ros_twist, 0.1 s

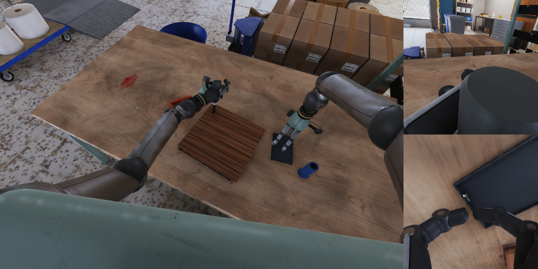R 621 -343 31, -4 4 -100, -82 57 6, 4, tips 0 -12 129, 23 103 129, 0 10 130, -23 100 132. L 762 -16 192, 77 -64 3, -64 -77 3, 0, tips 0 -2 137, 23 31 53, 0 17 77, -23 34 48. Base. Camera 122 8 768, 51 7 -86, 14 -99 0

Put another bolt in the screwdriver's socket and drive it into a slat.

right_twist: {linear: {x: 0.000, y: 0.000, z: 0.000}, angular: {x: 0.00, y: 0.00, z: 0.00}}
right_gripper: {position: 0.004}
right_thumb: {thumb_x: 0.000, thumb_y: 0.000, thumb_z: 0.000}
right_index: {index_x: 0.000, index_y: 0.000, index_z: 0.000}
right_middle: {middle_x: 0.000, middle_y: 0.000, middle_z: 0.000}
right_ring: {ring_x: 0.000, ring_y: 0.000, ring_z: 0.000}
left_twist: {linear: {x: 0.000, y: -0.006, z: -0.003}, angular: {x: 0.00, y: 0.00, z: 0.00}}
left_gripper: {position: 0.000}
left_thumb: {thumb_x: 0.000, thumb_y: 0.048, thumb_z: 0.025}
left_index: {index_x: 0.000, index_y: 0.000, index_z: 0.000}
left_middle: {middle_x: 0.000, middle_y: 0.000, middle_z: 0.000}
left_ring: {ring_x: 0.000, ring_y: 0.000, ring_z: 0.000}
cmd_vel: {linear: {x: 0.000, y: 0.000}, angular: {z: 0.00}}
